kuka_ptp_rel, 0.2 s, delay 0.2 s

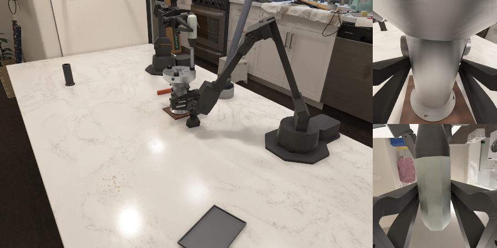R joints 60 5 92 80 41 94, 210 59 342, -19 96 -21, -98 -19 1, 34. L joints 45 26 125 120 66 -156, 263 38 82, -15 -98 -14, -99 15 -1, 60. Camera 831 974 565, -47 -73 -49, -84 54 0

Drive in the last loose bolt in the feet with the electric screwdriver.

R: PTP_REL {A1 0.03, A2 -0.13, A3 -0.56, A4 -1.03, A5 0.09, A6 1.17}
R: GRIP(29.4)
L: PTP_REL {A1 0.04, A2 0.00, A3 0.00, A4 0.09, A5 0.00, A6 0.01}
L: GRIP(56.3)
